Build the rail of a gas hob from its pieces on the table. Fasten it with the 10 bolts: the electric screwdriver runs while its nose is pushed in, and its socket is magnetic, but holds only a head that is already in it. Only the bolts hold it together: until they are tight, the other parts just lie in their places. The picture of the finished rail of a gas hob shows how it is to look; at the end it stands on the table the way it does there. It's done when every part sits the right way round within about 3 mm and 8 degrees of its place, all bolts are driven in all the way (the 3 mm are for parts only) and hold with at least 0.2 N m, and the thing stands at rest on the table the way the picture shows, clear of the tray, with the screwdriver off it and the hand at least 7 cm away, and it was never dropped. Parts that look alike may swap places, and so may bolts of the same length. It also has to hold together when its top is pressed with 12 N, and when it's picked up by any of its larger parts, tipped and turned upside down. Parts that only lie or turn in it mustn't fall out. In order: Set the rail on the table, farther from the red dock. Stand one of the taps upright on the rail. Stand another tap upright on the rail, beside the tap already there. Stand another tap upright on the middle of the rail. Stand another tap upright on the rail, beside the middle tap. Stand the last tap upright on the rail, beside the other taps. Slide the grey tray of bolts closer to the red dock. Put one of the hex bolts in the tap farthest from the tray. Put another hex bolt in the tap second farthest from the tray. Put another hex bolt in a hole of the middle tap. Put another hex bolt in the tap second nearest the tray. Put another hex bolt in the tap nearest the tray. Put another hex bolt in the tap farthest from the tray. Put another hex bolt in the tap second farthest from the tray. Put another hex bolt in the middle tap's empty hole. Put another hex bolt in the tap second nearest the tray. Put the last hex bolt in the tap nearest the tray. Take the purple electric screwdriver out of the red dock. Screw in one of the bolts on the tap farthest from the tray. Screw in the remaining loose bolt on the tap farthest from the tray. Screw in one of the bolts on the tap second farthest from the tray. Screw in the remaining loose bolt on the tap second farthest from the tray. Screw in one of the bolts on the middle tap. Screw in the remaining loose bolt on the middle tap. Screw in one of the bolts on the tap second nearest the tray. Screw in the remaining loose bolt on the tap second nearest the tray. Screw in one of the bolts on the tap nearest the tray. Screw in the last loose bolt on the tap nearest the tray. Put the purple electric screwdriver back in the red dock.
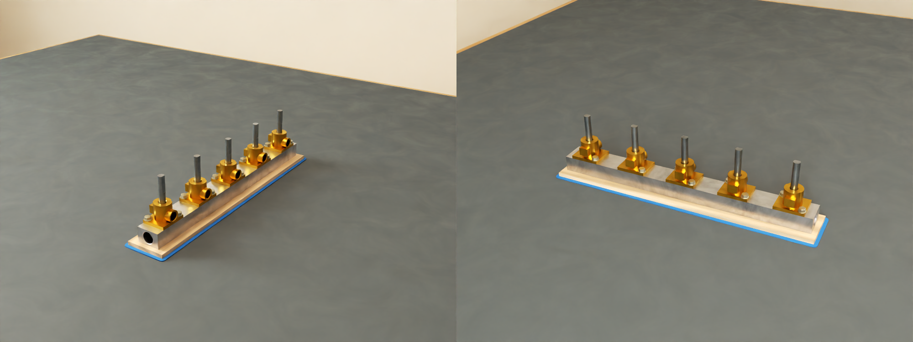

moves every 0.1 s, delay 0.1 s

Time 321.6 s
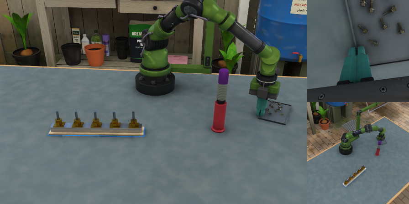C530 R596668517501600501589500454003e531567523

R497501495
hold
hold
hold
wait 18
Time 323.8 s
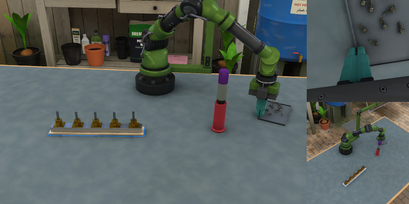C530 R595668516501600501588500453003e530567523

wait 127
R497501496499502501515
R497501496499502501509
hold
R498501497
hold
hold
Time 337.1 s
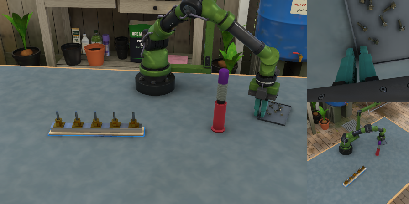C530 R594668515500600500587500451012e530567523

hold
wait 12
Re503497504
Re507493511
Re510491516
